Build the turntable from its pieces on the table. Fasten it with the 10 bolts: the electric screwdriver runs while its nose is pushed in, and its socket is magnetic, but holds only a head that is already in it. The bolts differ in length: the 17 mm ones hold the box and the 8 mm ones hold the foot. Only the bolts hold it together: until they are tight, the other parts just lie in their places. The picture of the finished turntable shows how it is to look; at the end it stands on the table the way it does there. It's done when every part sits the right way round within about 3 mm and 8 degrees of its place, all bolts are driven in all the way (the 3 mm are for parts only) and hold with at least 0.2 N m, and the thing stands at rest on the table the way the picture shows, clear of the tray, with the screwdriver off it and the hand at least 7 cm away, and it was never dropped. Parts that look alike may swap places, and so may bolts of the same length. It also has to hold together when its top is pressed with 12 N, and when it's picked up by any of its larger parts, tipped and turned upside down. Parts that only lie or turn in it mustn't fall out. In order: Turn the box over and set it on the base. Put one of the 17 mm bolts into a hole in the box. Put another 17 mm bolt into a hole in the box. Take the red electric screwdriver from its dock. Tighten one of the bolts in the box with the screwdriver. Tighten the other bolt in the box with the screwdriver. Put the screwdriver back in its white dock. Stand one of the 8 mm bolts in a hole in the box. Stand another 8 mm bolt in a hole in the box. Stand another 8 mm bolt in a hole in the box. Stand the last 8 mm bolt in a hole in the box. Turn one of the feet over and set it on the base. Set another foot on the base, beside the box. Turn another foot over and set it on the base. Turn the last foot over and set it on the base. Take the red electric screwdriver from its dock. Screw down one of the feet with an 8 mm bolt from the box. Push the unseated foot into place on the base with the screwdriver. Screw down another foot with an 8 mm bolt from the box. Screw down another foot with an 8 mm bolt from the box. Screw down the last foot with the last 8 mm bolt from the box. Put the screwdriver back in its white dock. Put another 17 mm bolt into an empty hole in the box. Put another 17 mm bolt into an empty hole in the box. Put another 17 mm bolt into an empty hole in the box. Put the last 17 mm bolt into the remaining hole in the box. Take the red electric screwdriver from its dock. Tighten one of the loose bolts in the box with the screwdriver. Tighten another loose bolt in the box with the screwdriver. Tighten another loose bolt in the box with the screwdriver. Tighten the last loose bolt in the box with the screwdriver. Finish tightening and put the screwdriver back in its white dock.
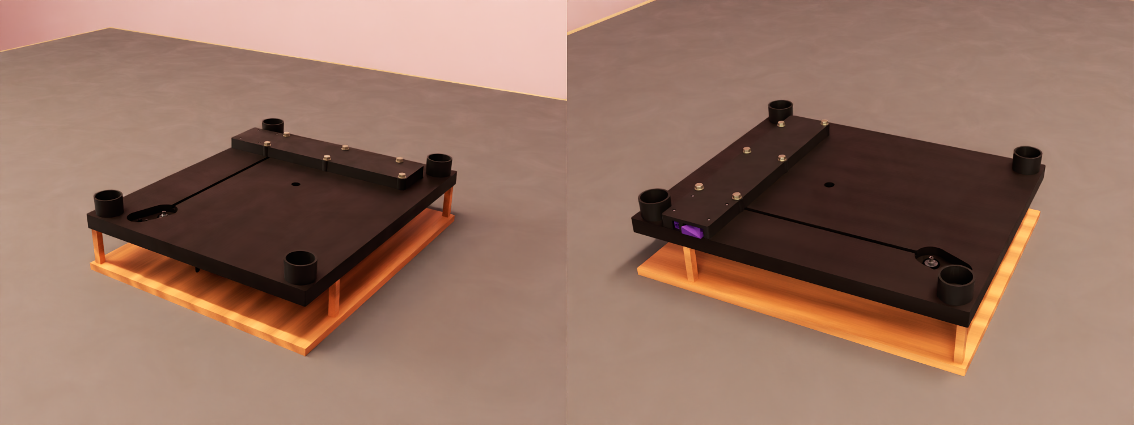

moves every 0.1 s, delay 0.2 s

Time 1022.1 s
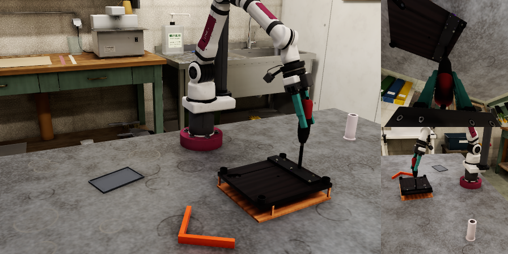C520 R585583482527592472570501571034

R500504501
hold
hold
hold
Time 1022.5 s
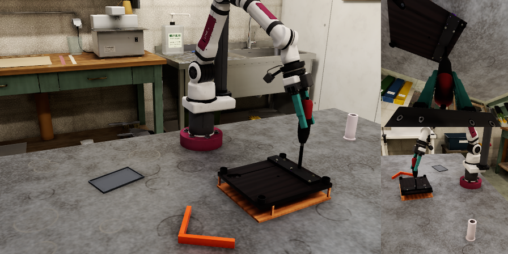C520 R585583483527592472570502572034

hold
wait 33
R500503500
R500501501501499500500
R500500501500497500500
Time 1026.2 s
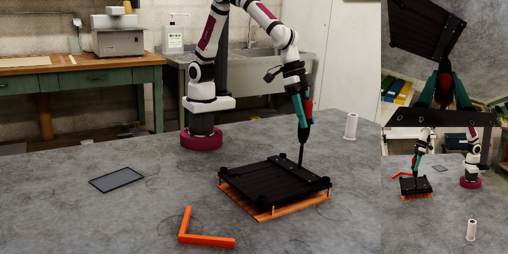C520 R585583483526592472570502571034

R500499501500497500500
R500498500501498500500
R500498500
R500496501
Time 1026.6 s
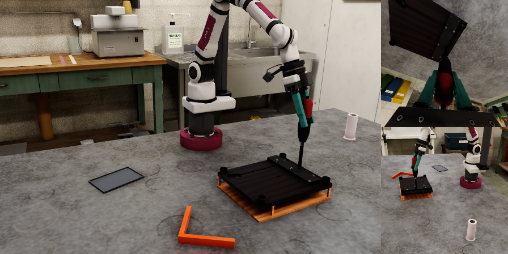C520 R585582483527592472568502573034

R500495501
hold
R500498500
hold
